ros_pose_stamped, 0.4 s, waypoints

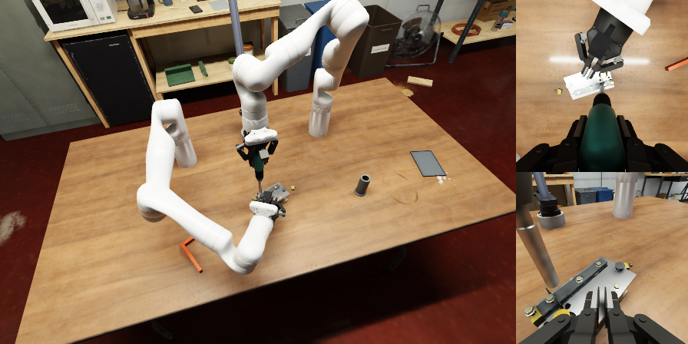R 444 -27 73, -78 47 -41, 52 85 0, 6. L 400 -59 267, 1 0 -100, 0 -100 0, 35. Camera 1001 -186 923, -64 13 -76, 26 96 -5
right_pose: {position: {x: 0.4436, y: -0.0265, z: 0.0728}, orientation: {x: -0.226, y: -0.809, z: -0.147, w: 0.522}}
right_gripper: {position: 0.0063}
left_pose: {position: {x: 0.3997, y: -0.0595, z: 0.2668}, orientation: {x: 1.000, y: 0.002, z: 0.005, w: 0.001}}
left_gripper: {position: 0.0354}

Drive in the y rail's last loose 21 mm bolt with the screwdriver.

right_pose: {position: {x: 0.4433, y: -0.0267, z: 0.0680}, orientation: {x: -0.226, y: -0.810, z: -0.146, w: 0.521}}
right_gripper: {position: 0.0081}
left_pose: {position: {x: 0.4024, y: -0.0691, z: 0.2648}, orientation: {x: 1.000, y: -0.001, z: -0.002, w: 0.001}}
left_gripper: {position: 0.0257}
